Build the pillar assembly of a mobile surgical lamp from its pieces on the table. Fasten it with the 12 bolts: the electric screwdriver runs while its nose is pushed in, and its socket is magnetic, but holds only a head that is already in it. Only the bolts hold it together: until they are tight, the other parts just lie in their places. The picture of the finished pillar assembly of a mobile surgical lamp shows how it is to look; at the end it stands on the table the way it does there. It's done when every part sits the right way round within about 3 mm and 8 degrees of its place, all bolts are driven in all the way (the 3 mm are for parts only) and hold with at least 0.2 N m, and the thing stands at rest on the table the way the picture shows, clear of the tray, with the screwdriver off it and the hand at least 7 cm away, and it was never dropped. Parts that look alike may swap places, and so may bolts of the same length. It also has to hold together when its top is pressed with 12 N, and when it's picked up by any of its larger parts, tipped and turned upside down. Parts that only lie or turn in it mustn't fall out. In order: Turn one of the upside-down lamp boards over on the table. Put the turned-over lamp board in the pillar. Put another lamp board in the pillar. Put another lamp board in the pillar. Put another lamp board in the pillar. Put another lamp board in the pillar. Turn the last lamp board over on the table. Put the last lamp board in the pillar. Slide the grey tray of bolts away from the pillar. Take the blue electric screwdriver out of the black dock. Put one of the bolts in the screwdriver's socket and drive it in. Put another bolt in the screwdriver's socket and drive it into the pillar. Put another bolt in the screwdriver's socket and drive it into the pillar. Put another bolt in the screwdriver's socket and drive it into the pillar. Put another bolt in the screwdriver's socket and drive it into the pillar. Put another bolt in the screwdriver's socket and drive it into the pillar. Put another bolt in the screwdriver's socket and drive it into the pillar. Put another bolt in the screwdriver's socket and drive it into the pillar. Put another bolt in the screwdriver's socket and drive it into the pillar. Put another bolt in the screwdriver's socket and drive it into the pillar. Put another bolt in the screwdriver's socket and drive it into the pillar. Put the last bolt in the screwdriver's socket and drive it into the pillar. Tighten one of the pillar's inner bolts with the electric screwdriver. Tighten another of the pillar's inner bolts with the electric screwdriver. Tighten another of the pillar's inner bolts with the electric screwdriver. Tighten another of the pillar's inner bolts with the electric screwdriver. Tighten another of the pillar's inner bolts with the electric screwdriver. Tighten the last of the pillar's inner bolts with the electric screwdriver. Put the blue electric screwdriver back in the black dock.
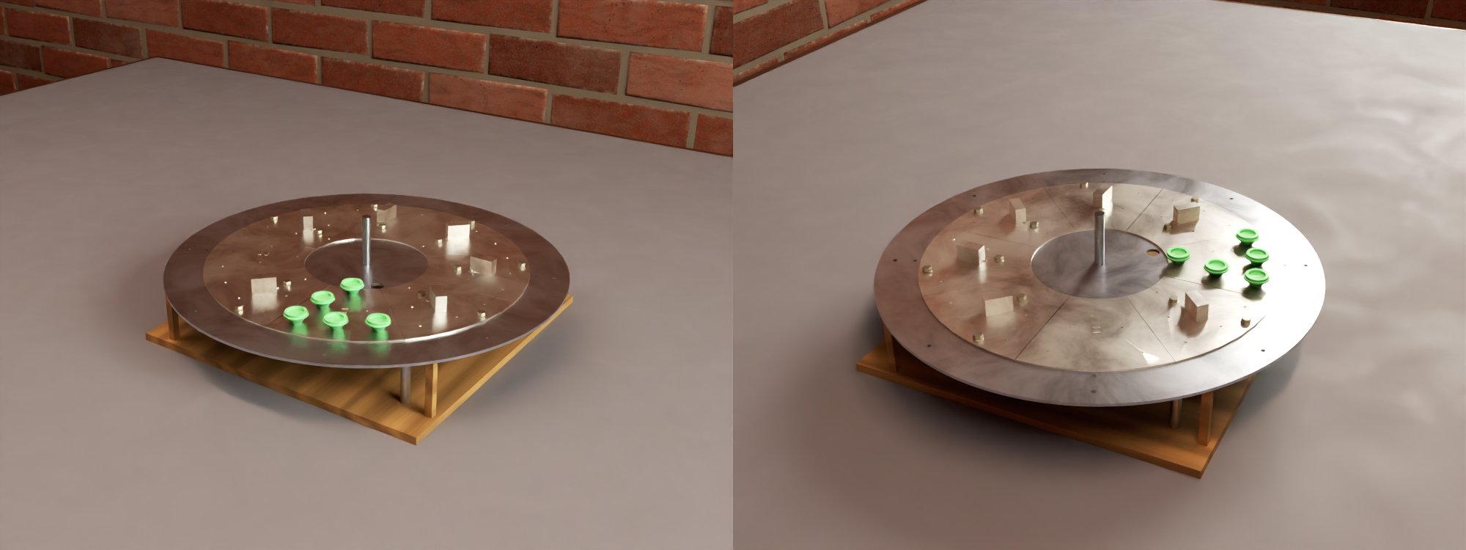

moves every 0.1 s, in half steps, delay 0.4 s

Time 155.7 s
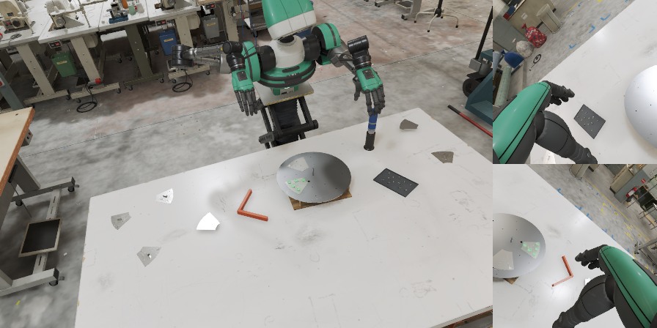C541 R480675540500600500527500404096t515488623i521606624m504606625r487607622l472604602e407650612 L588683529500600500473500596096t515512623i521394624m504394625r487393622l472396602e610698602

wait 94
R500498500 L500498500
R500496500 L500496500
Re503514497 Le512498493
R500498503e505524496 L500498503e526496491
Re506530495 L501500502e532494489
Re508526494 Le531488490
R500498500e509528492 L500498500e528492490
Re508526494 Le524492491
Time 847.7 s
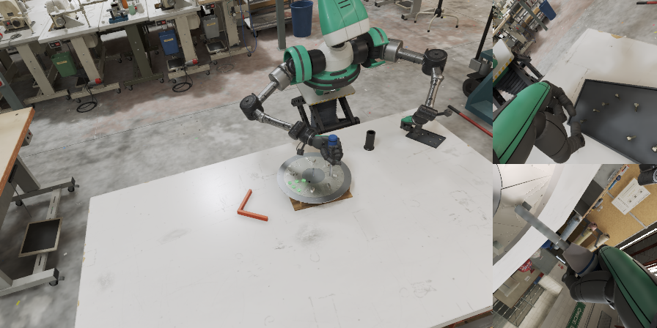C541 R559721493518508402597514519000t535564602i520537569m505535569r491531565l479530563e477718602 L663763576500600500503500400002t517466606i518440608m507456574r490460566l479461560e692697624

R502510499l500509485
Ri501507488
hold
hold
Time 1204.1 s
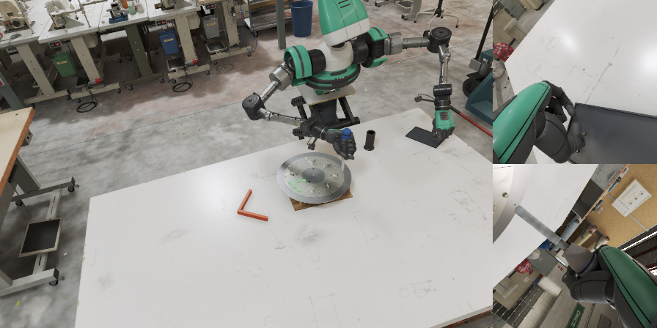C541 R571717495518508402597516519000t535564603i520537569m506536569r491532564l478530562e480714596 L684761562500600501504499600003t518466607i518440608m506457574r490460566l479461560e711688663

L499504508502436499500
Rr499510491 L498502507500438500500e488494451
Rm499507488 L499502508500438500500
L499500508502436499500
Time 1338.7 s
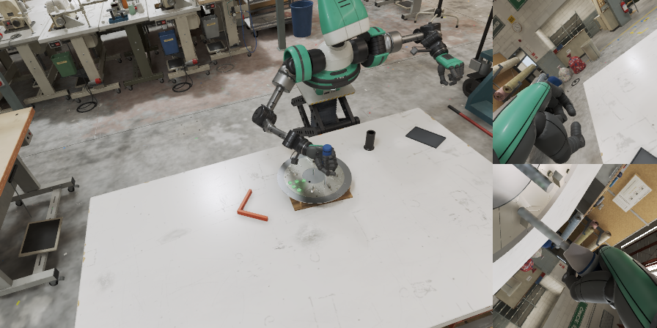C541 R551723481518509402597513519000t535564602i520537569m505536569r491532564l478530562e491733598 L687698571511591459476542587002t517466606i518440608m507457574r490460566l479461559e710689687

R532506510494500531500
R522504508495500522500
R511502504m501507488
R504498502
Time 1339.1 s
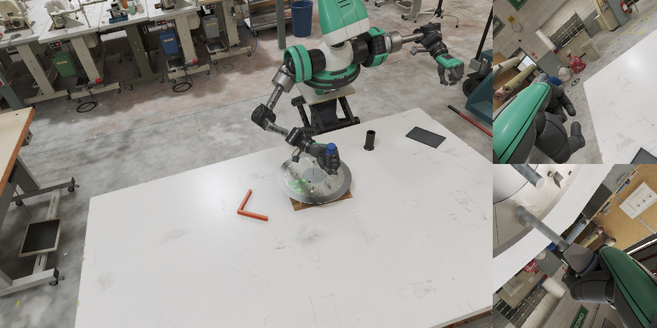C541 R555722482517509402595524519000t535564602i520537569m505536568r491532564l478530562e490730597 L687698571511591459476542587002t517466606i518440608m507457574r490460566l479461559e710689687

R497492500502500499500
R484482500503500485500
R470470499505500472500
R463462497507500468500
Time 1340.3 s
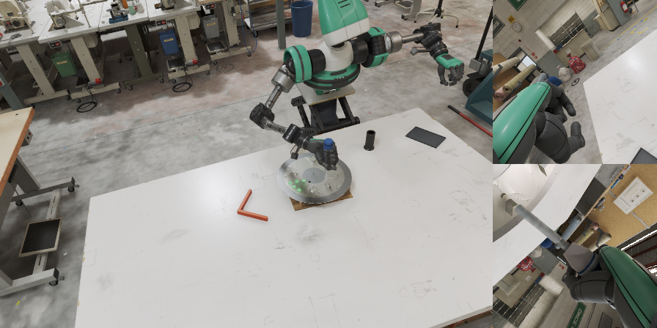C541 R552717482518508402597516519000t535564602i520537569m506536568r491532564l478530562e488729597 L687698571511591459476542587002t517466606i518440608m507457574r490460566l479461559e710689687

R468498496502500496500
R453496490
R446498488
R454502489
R468510493m500507489
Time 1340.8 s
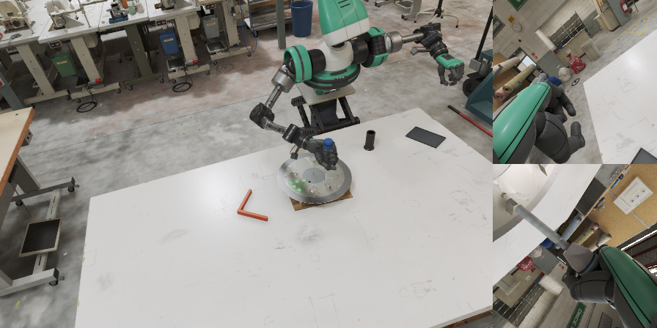C541 R551716481518508402597515519000t535564602i520537569m505536568r491532564l478530562e488729597 L687698571511591459476542587002t517466606i518440608m507457574r490460566l479461559e710689687

R483508498
R493502501
hold
R500498500r499510492
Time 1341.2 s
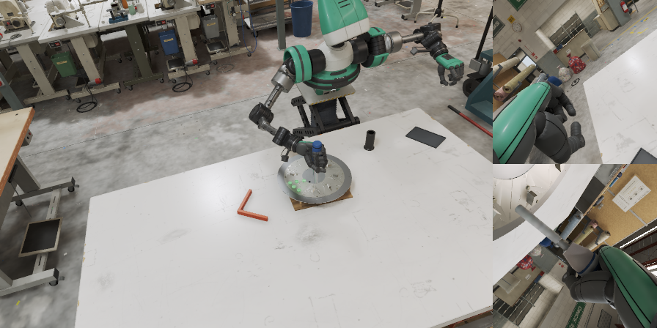C541 R541717479519508402597514520000t535564602i520537569m505536568r491532564l478530562e487729598 L687698571511591459476542587002t517466606i518440608m507457574r490460566l479461559e710689687

hold
R501498502502500499500
hold
hold
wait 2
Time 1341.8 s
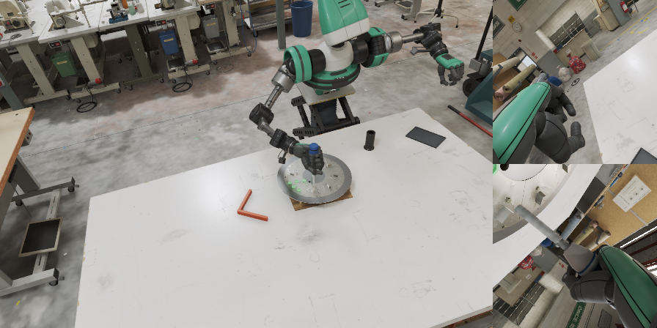C541 R538718479519508402597514519000t535564602i520537569m505536568r491532564l478530562e487730598 L687698571511591459476542587002t517466606i518440608m507457574r490460566l479461559e710689687

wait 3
Rm501507489
Rr499510491
hold
Rm500507489
Ri501507488
hold
hold
R498502501
R497510500
R497512500
R499508498m499507489
R500504500
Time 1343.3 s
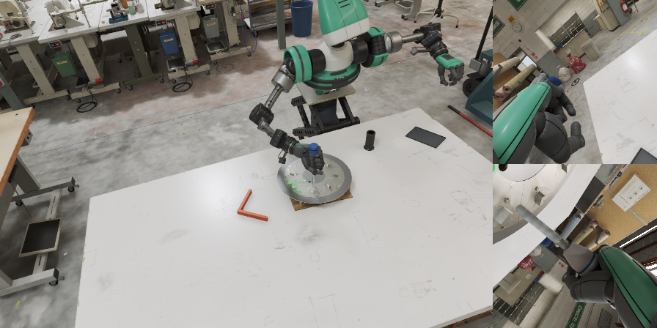C541 R539718479519508402597513519000t535564602i520538569m506536568r491532564l478530562e488730599 L687698571511591459476542587002t517466606i518440608m507457574r490460566l479461559e710689687

R500502503
R500502503
R500504500
R500508500m500507489
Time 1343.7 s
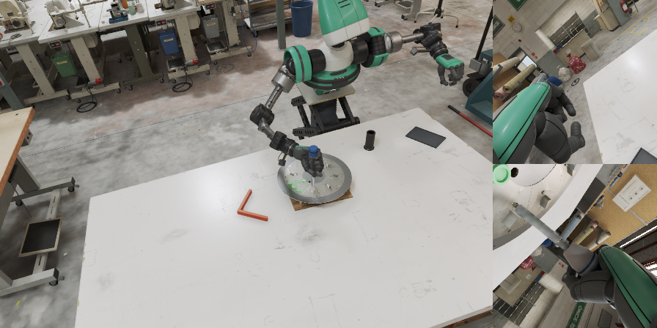C541 R538721478519508402597513520000t535564602i520538569m505536568r491532564l478530562e488731599 L687698571511591459476542587002t517466606i518440608m507457574r490460566l479461559e710689687

R500510500
R502510499
R502506499
hold
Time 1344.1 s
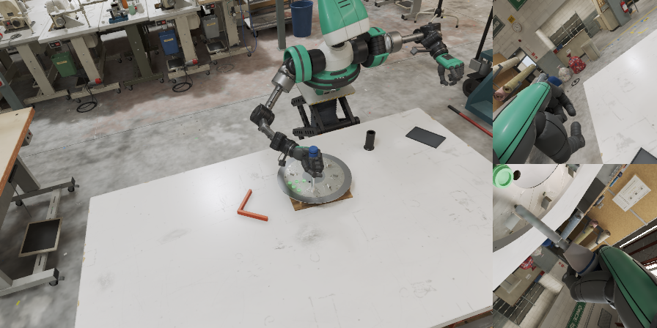C541 R538721478519508402597513519000t535564602i520538569m505536568r491532564l478530562e488731599 L687698571511591459476542587002t517466606i518440608m507457574r490460566l479461559e710689687

R500506503
hold
R497504503r498510492
R497504500
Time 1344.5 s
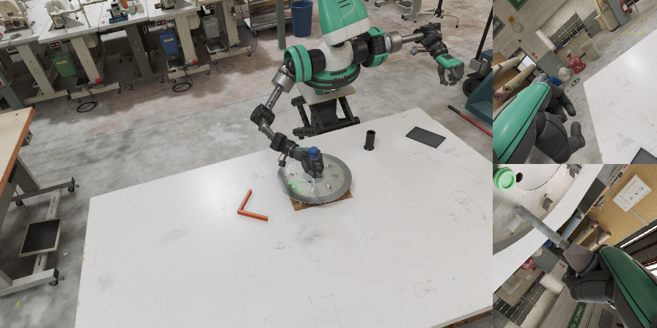C541 R538722478519508402597513520000t535564602i520538569m505536568r491532564l478530562e489731599 L687698571511591459476542587002t517466606i518440608m507457574r490460566l479461559e710689687

R500506500
R500504500
R501500502r499510491l501509487
R500498503
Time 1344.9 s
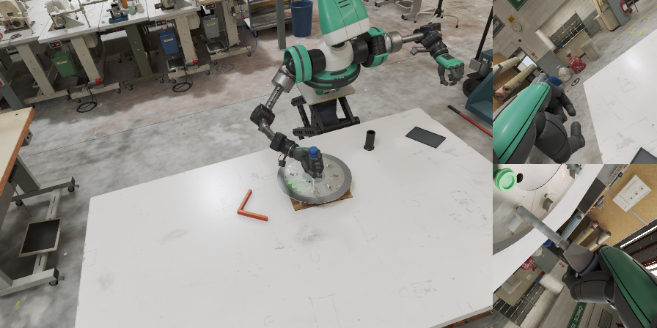C541 R538722478519508402597513519000t535564602i520538569m505536569r491532564l478530562e489731599 L687698571511591459476542587002t517466606i518440608m507457574r490460566l479461559e710689687

hold
Ri500506487
Rm501507489
hold
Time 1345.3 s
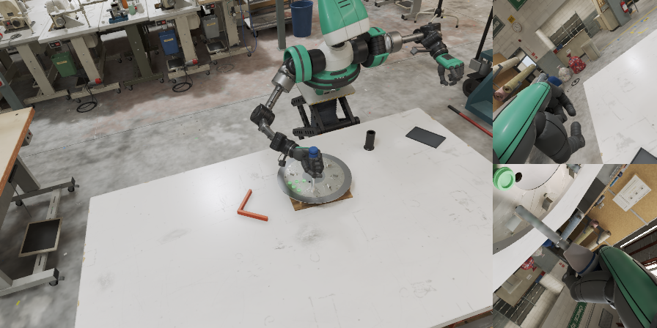C541 R538722478518508402597513519000t535564602i520538569m505536569r491532564l479530562e488731599 L687698571511591459476542587002t517466606i518440608m507457574r490460566l479461559e710689687

Ri501506487
Rl500509487
R500502500m500507489
R500504500
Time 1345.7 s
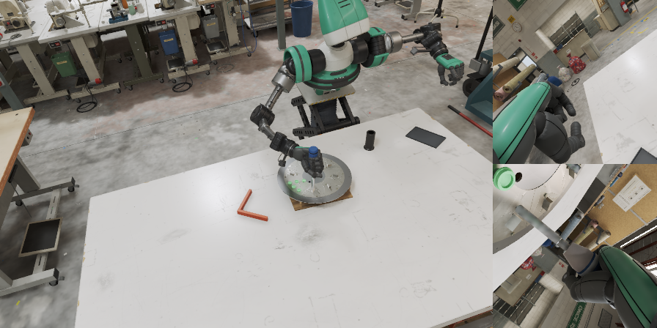C541 R538722478519508402597513519000t535564602i520538569m506536569r491532564l479530562e488731599 L687698571511591459476542587002t517466606i518440608m507457574r490460566l479461559e710689687

R500508500
R500512500
R500512500
R502512499
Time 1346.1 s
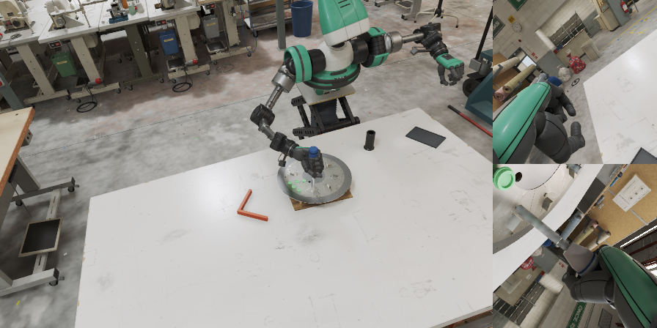C541 R538722478519508402597513519000t535564602i520538569m506536568r491532564l478530562e489731599 L687698571511591459476542587002t517466606i518440608m507457574r490460566l479461559e710689687

hold
Rm500507489
hold
hold
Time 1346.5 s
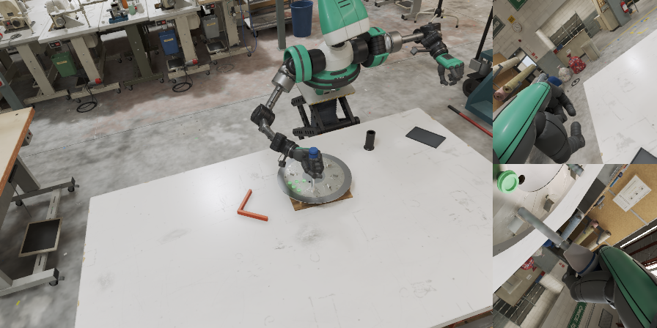C541 R538723478519508402597513519000t535564602i520538569m506536568r491532564l478530562e489732599 L687698571511591459476542587002t517466606i518440608m507457574r490460566l479461559e710689687

R500508500
hold
R500508500
hold
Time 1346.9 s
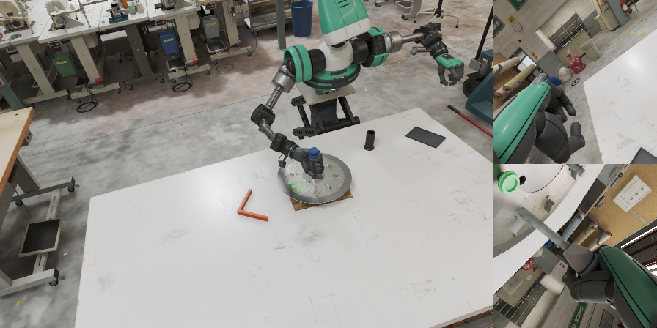C541 R538723478519509402597513520000t535564602i520538569m506536568r491532564l478530562e489732599 L687698571511591459476542587002t517466606i518440608m507457574r490460566l479461559e710689687

hold
R500508500
Rr499510491
hold
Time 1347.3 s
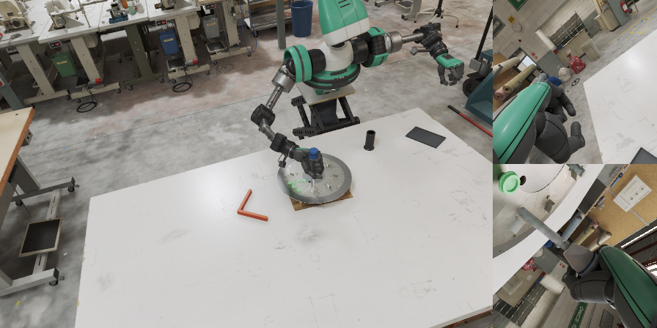C541 R538723478519509402597513520000t535564602i520538569m506536568r491532564l478530562e489732599 L687698571511591459476542587002t517466606i518440608m507457574r490460566l479461559e710689687

R500508500
R500508500
hold
hold
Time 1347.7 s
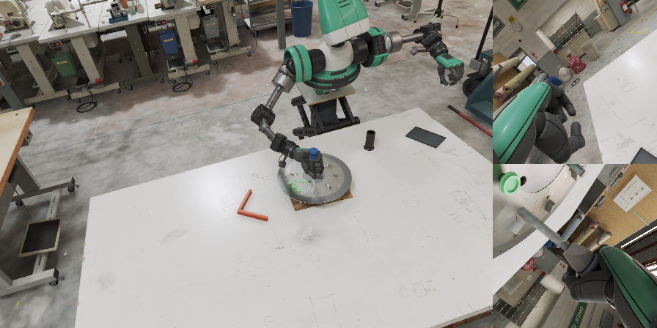C541 R538723478519509402597513520000t535564602i520538569m506536569r491532564l478530562e489732599 L687698571511591459476542587002t517466606i518440608m507457574r490460566l479461559e710689687

hold
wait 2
Rl500509486
Rm499507488
R501508502498500501500
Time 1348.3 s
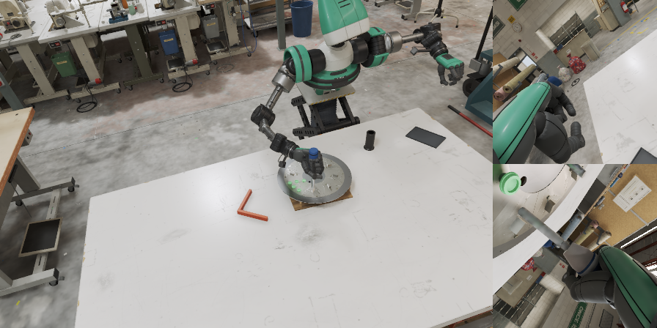C541 R538723478519509402597513520000t535564602i520538569m505536569r491532564l478530562e489732599 L687698571511591459476542587002t517466606i518440608m507457574r490460566l479461559e710689687

R511502504496500511500e490490503
R524496506495500525500
R532496507493500532500m500507488
R533502509493500532500i502506487
R524502506495500525500
R514502504497500515500
R506498501i501506487
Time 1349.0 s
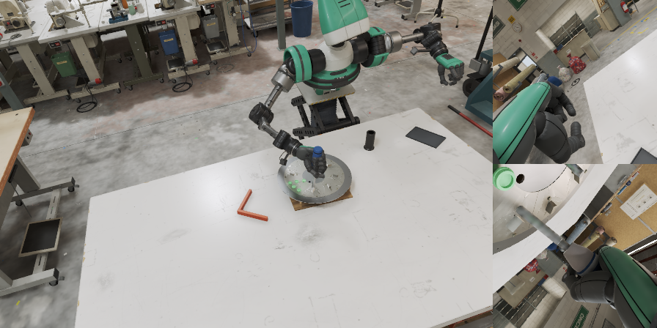C541 R543723479517508402594528519000t535564602i520538569m505536568r491532564l478530562e487728598 L687698571511591459476542587002t517466606i518440608m507457574r490460566l479461559e710689687

R500494500m500507488
R489484499502500490500
R475472498505500478500
R466462497506500469500
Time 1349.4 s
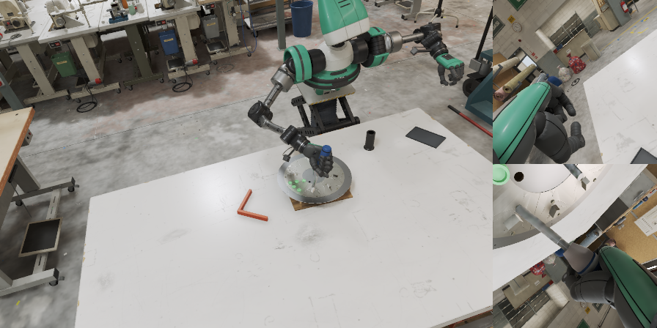C541 R546723480516508402590539518000t535564602i520538569m505536568r491532564l478530562e486726597 L687698571511591459476542587002t517466606i518440608m507457574r490460566l479461559e710689687

R465470495506500469500
R478480495505500478500
Ri500506487
hold
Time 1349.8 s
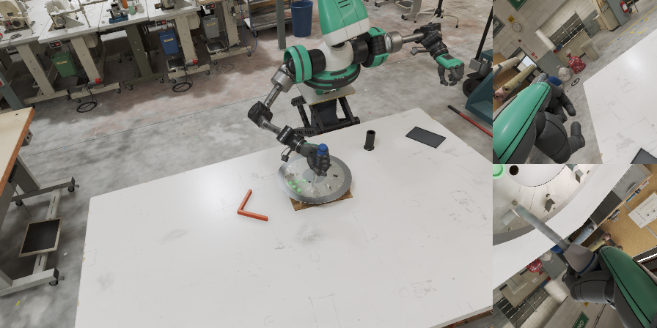C541 R542719479517508402595526519000t535564602i520537569m505536568r491532564l478530562e486727598 L687698571511591459476542587002t517466606i518440608m507457574r490460566l479461559e710689687

Rm501507489
R498498501
hold
hold
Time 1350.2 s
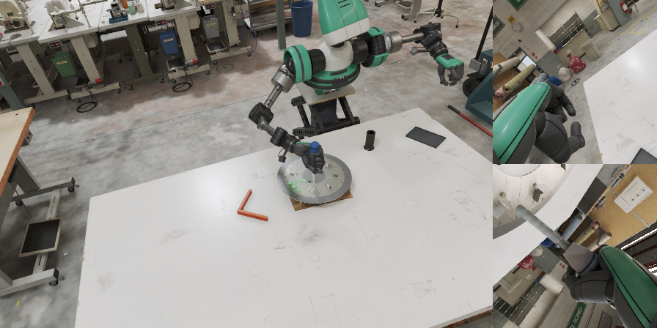C541 R539716478518508402597516519000t535564602i520538569m505536568r491532564l478530562e487728598 L687698571511591459476542587002t517466606i518440608m507457574r490460566l479461559e710689687

Rm500507489
hold
Ri501506487
Rl501509486
Rl500509486
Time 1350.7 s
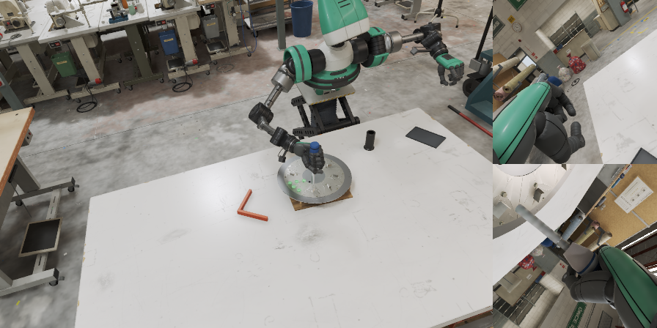C541 R539716478518508402597516519000t535564602i520538569m506536568r491532564l479530562e487728598 L687698571511591459476542587002t517466606i518440608m507457574r490460566l479461559e710689687

Rl501509486
hold
Rm499507489
Rl500509486
hold
hold
hold
hold
Rm500507489
hold
Rr499510492
hold
Rl500509487
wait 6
R500496503
R492486512502500499500
R481474524502500496500m501507489
R463476546502500496500e455488540
R448488569
R446498579m500507489r498510491
R452504576
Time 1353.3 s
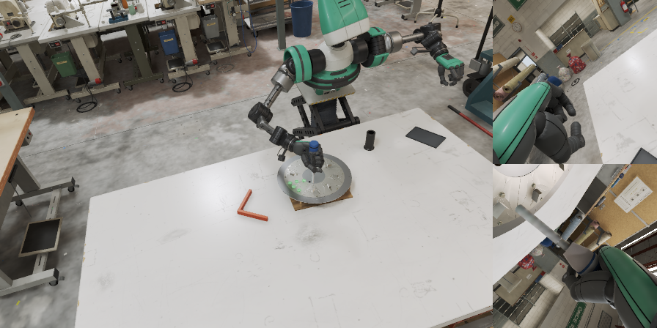C541 R538715480518508402597515519000t535564602i520538569m505536568r491532564l478530562e486728599 L687698571511591459476542587002t517466606i518440608m507457574r490460566l479461559e710689687

R467518554
R484532524e497516531
R495526507
R498510501r499510491
